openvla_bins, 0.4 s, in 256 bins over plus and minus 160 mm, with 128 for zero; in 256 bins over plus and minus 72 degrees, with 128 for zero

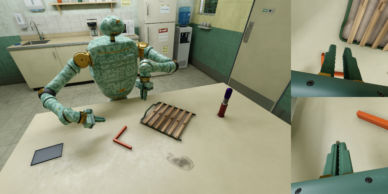R -270 145 889, 69 20 70, 39 71 -59, 2. L -14 8 941, -7 91 41, 83 28 -49, 15. Base. Camera 692, -3 -83 -55

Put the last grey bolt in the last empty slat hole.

188 92 154 127 133 93 11 62 125 116 128 146 140 34 128 128 128
